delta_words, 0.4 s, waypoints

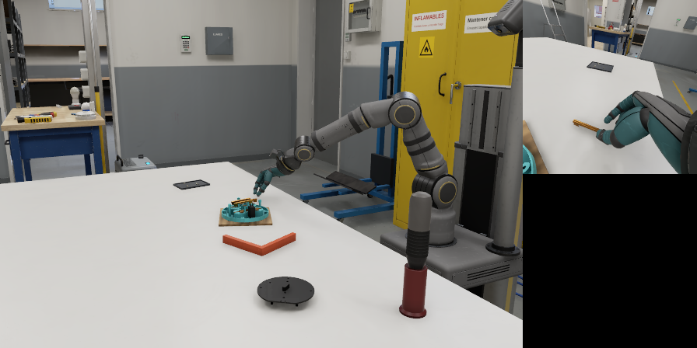R -16 417 1482, -51 82 -25, -38 4 92, 7, tips 13 26 104, 13 53 105, 5 37 62. Base. Camera 448, 0 23 97, 100 1 0

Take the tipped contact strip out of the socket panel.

R right 16 up 22 away 5 tipaway 0 open 1t500500500i500500500m500500500 B500500500
